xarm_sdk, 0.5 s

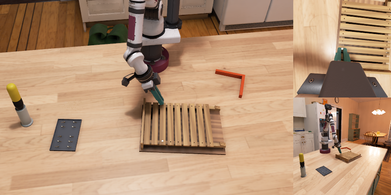R 307 -4 65, 7 41 -91, 98 -17 0, 6. Camera 1131 -171 995, -67 9 -74, 13 99 0
arm.set_servo_cartesian([306.7, -3.8, 64.6, 179.9, -24.8, 80.1])
arm.set_gripper_position(65)

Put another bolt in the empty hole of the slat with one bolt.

arm.set_servo_cartesian([306.6, -3.7, 58.7, 179.9, -24.8, 80.1])
arm.set_gripper_position(53)
